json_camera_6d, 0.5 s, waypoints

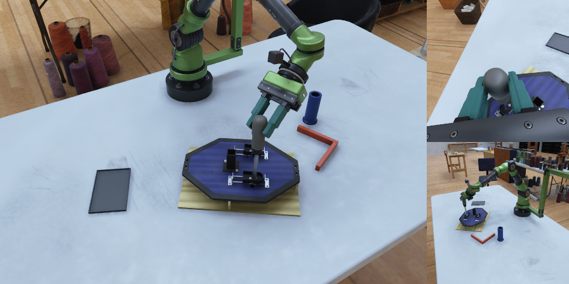R 104 -33 815, -53 85 -6, -75 -44 48, 34. Camera 768, -1 -73 -68
{"arm": {"position": [0.104, -0.033, 0.815], "rotation": [-0.385, -0.299, -0.873, -0.755, -0.442, 0.484], "gripper": 0.034}}

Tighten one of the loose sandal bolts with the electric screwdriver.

{"arm": {"position": [0.109, -0.034, 0.819], "rotation": [-0.385, -0.300, -0.873, -0.755, -0.442, 0.485], "gripper": 0.000}}
